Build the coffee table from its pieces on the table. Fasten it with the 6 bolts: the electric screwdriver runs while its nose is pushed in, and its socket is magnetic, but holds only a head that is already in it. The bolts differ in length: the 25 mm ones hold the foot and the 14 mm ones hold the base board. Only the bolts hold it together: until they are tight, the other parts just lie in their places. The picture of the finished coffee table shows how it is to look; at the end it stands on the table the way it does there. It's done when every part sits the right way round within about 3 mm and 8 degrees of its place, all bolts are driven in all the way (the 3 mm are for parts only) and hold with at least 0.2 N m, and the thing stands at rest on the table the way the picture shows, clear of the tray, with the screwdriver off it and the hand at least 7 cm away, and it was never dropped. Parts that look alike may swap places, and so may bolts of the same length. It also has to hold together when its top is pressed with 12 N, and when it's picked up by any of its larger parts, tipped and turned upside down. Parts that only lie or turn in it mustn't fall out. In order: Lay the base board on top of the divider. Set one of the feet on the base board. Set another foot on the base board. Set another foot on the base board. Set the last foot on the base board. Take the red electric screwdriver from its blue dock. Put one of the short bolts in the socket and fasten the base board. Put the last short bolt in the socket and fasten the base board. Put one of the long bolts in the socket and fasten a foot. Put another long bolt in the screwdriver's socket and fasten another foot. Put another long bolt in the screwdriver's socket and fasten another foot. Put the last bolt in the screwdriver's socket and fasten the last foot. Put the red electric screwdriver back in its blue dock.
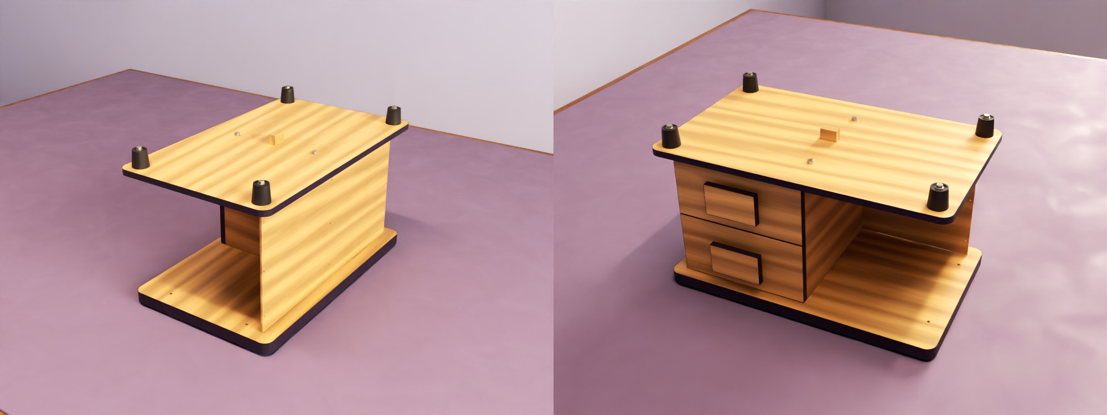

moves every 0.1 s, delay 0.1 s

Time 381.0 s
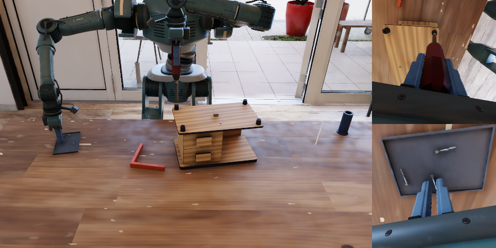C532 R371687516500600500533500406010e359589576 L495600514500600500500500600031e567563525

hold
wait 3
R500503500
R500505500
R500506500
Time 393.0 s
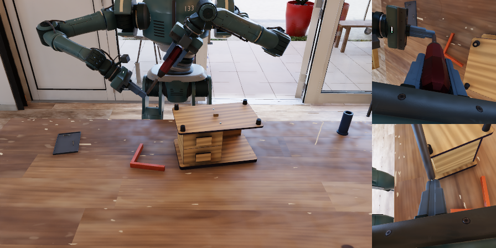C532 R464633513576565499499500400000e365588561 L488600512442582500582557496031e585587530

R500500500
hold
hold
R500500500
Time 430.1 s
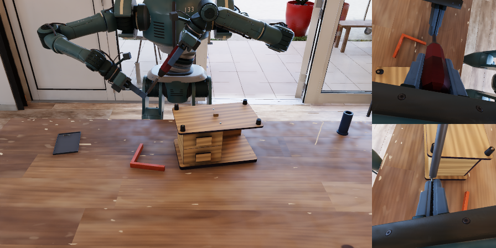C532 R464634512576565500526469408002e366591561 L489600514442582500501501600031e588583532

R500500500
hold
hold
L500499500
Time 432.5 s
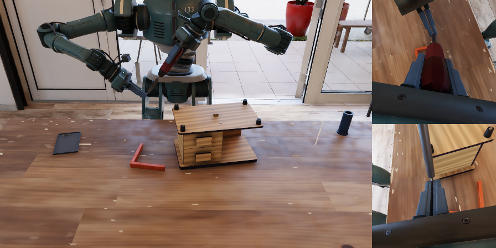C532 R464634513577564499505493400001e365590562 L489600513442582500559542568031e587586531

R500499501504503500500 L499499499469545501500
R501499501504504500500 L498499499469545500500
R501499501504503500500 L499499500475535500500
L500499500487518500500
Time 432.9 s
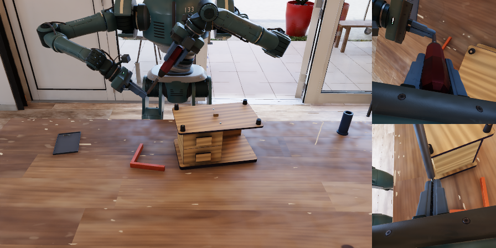C532 R464634513576565499500498400001e365589562 L488600513442582500582557507031e585588530

hold
hold
hold
hold
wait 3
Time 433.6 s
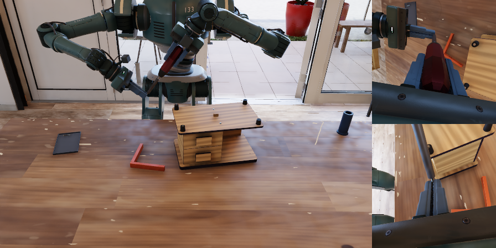C532 R464633514576565500500500400002e365589562 L488600513442582500582558496031e585588530

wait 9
R500500500500500500516
hold
hold
hold
L500499500501499501500
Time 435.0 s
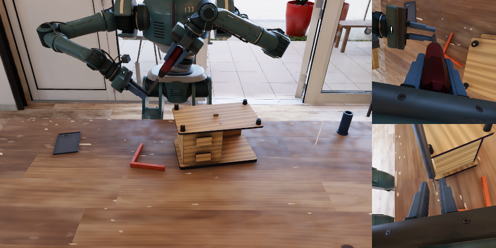C532 R465633514576565500500500400018e365589562 L488600513443582500582557496031e585588530

L500499501509487501500
L501499501519473500500
L506493501524466500500e507490503
L511486500525464500500
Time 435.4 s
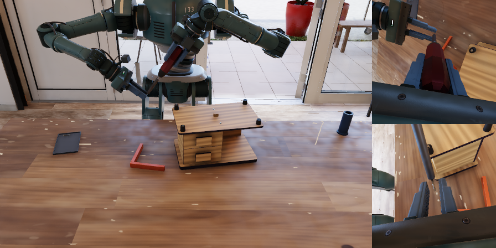C532 R465633514576565500500500400018e365589562 L488600513442582500580557519031e585588530

L514481500525464500500
R500500500500501500500 L516480500525464500500
R497501501500504502500 L523484499524461498500
R492501502500508506500 L531489498524458495500
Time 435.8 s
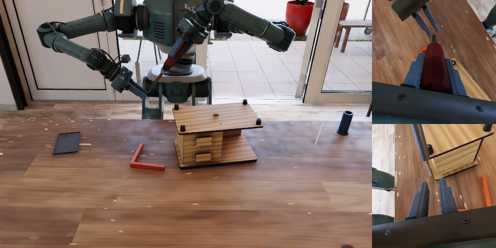C532 R464633513576565499499500400018e365590562 L494593513442582500555539574031e590582533

R483501503502515513500 L535493497524456493500
R476502504504521519500 L536495495522456493500
R471504505506525522500 L535496494514467493500
R469505505508528522500 L535497493506481492500
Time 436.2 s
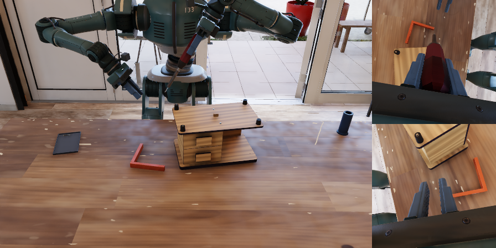C532 R456634515559580485475500403018e363583566 L510590511453588494493503600031e599575540

R468505504510529522500 L536497492502489491500
R468505505512529521500e506488488 L536497491502491491500
R467506505513530517500 L536498491502492492500
R466509506513531513500 L536499490502492492500
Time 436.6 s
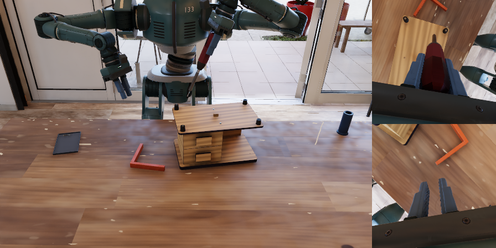C532 R445636517528594479441500419018e364580564 L523589509464593491477500597031e602572543

R462515507511533509500 L536500489502492492500
R459518506508536506500 L535498487502491492500
R456522507506538503500 L535498486503491491500
R456523508504539501500 L535499485503491491500e502490506
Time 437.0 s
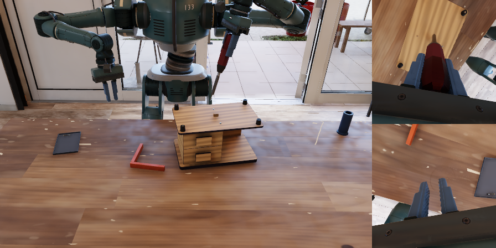C532 R429641519506599487410499456018e362580566 L539589504477597491465500594031e606571547

R456524507503539500500e490504528 L536499484503492492500e503484509
R457524507503539500500 L537498485504491492500e503482509
R457522506503539500500 L537499484504491492500e500484505
R457524508503539500500 L535504482504492493500e498488502
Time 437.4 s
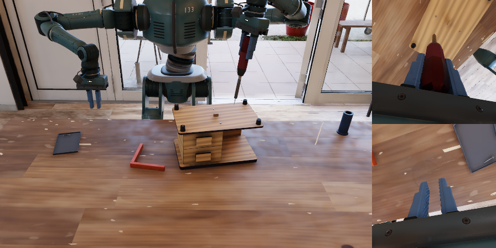C532 R410651522499600491401500512018e358582578 L554589498490599495453500588031e607565550

R455524508503539499500 L529507484503493494500e498491501
R454523508503539498500 L523508488502494495500
R454523509502539498500 L513511494501497497500
R456522508502539498500 L504513499
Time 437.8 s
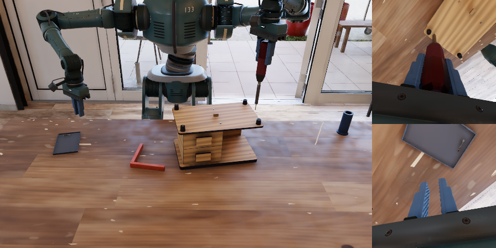C532 R391662525497600497424500565018e356583587 L567592491499600499444500583031e607562551

R462525507501534498500 L499510500
R470528505501527499500 L498506500
R482530503501516500500 L499502500
R493529500500507500500
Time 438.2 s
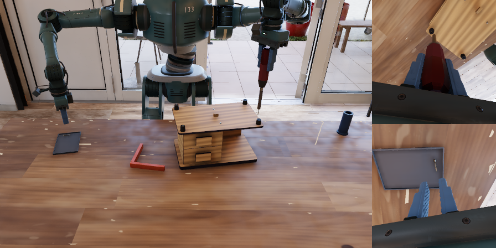C532 R375673528499600500464500593018e356583591 L568596491500600499444501583031e607563551

R500522500
R501513500
R501506500
hold
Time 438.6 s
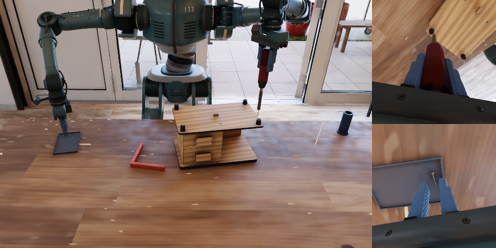C532 R374682528500600500470500596018e356585587 L568597491500600500444500583031e607564551

hold
hold
hold
hold
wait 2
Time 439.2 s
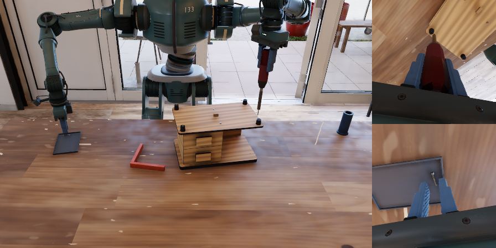C532 R374683528499600500470500595018e356585587 L568597491500600500444500583031e607564551

hold
hold
hold
hold
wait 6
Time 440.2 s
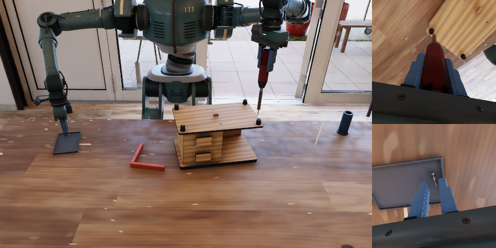C532 R374682528499600500470500595018e356585587 L568597491500600500444500583031e607564551

hold
hold
hold
hold
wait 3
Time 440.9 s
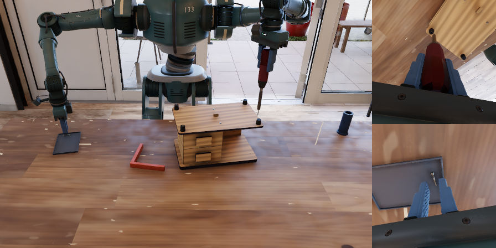C532 R374682528499600500470500595018e356585587 L568597491500600500444500583031e607564551

hold
hold
hold
hold
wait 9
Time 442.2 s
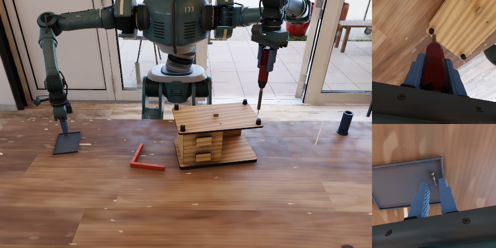C532 R374682528499600500470500595018e356585587 L568597491500600500444500583031e607564551

hold
hold
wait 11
L500499499
L501499497
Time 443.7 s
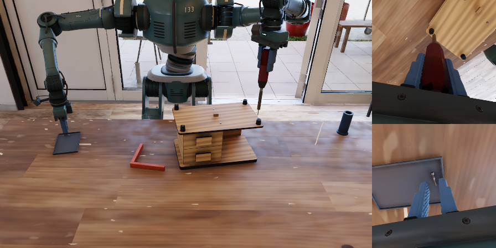C532 R374682528499600500470500595018e356585587 L568597491500600500444500583031e607564551

L502500495
L502502495
L501503496
L501503498
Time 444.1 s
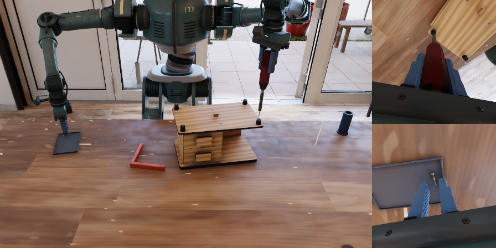C532 R374683528499600500470500595018e356585587 L569598489500600500444500583031e607564550

L500502500
hold
hold
hold
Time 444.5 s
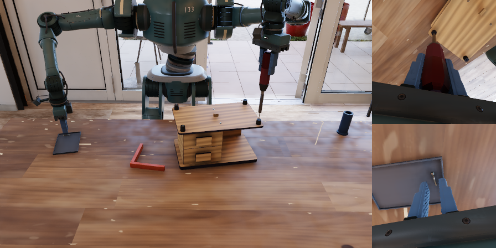C532 R374683528499600500470500595018e356585587 L569599488500600500444500583031e607564550

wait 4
L500499500
L500500500
L500501500
L500503500
L501504500
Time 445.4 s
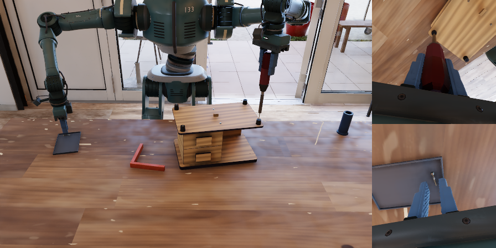C532 R374682528499600500470500595018e356585587 L569599488500600500444500583031e607564550

L501504501
L500504501
L500504501
L500504500
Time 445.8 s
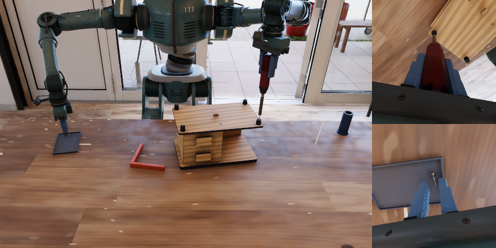C532 R374682528499600500470500595018e356585587 L569601488500600500444500583031e607565551

L500503500
L499503500
L499504500
L499504500
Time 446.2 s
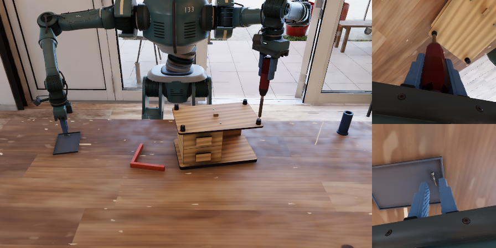C532 R374682528499600500470500595018e356585587 L569603488500600500444501583031e608566551

L500504500
L500499500
hold
hold
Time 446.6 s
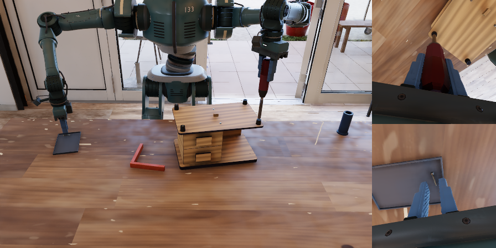C532 R374682528499600500470500595018e356585587 L569604488500600499444501583031e608566551

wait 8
L500500500
L500503500
L500506500
L500507500
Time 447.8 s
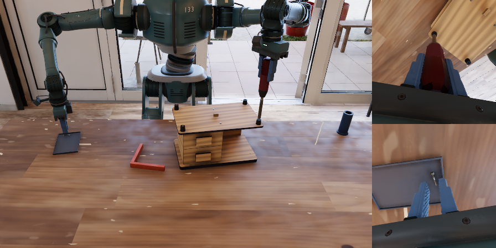C532 R374682528499600500470500595018e356585587 L569604488500600499444501583031e608567551

hold
L500505500
L500506500
hold
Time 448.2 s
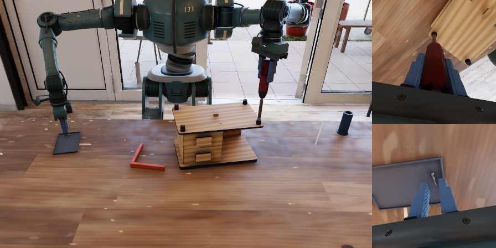C532 R374683528499600500470500595018e356585587 L569605488500600499444501583031e608567551

hold
L500506500
hold
L500506499
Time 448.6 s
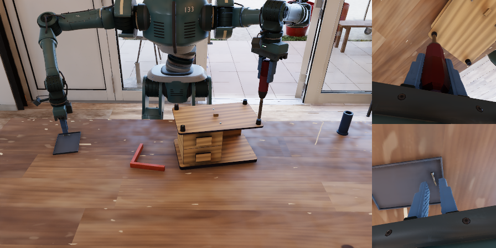C532 R374683528499600500470500595018e356585587 L569605488501600499444501583031e608567551

L501506499
hold
L500507500
hold
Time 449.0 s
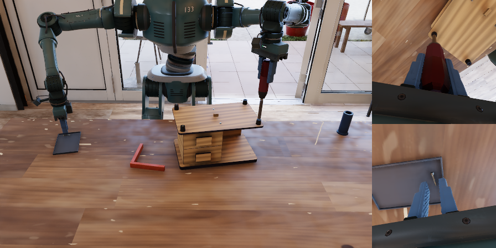C532 R374683528499600500470500595018e356585587 L569606488500600499444501583031e608567551

hold
hold
hold
Le499523495
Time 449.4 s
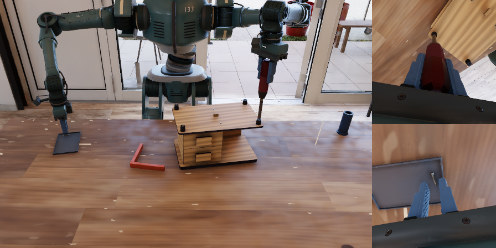C532 R374683528499600500470500595018e356585587 L569606488501600499444501583031e608567551

hold
L501506499
hold
L500505500
